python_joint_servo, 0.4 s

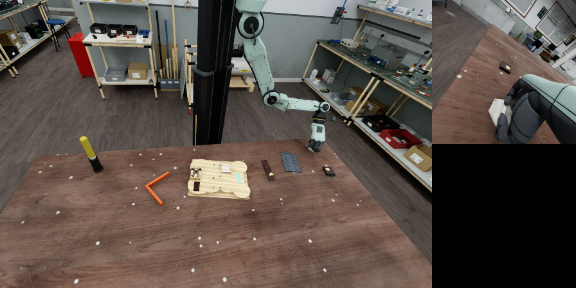R joints -45 24 64 -36 -95 99, 548 289 764, 0 0 -100, 57 -82 0, 14, tips 22 33 129, 23 79 130, 8 52 90, -14 48 79. Torso joints 686. Base. Camera 687 -853 1592, -47 56 -68, 71 70 9
arm.servo_j([-0.782, 0.416, 1.121, -0.634, -1.653, 1.730])
arm.gripper.move(0.014)
arm.move_thumb(0.022, 0.033, 0.129)
arm.move_index(0.023, 0.079, 0.130)
arm.move_middle(0.008, 0.052, 0.090)
arm.move_ring(-0.014, 0.048, 0.079)
torso.move(0.686)
base.move(0.000, 0.000, 0.000)

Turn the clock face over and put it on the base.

arm.servo_j([-0.783, 0.416, 1.112, -0.634, -1.644, 1.737])
arm.move_ring(-0.014, 0.048, 0.080)
